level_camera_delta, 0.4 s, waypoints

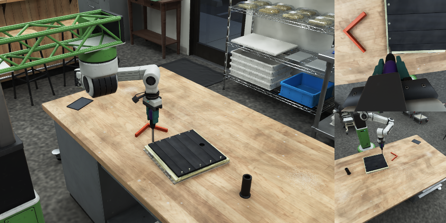R -78 898 1517, -1 100 0, 63 1 -78, 35. Base. Camera 1077, 0 49 87, 100 1 0

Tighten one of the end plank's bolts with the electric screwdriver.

R500507500500499499465 B500500500
